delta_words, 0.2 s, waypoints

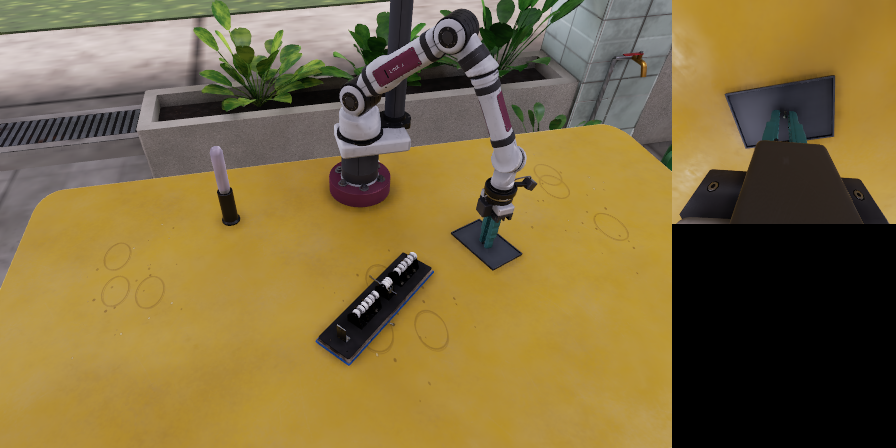R 349 845 847, 0 100 1, -28 -1 96, 12. Camera 860, -2 68 73, 100 2 0

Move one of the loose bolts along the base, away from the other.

R right 0 tipaway 0 close 3
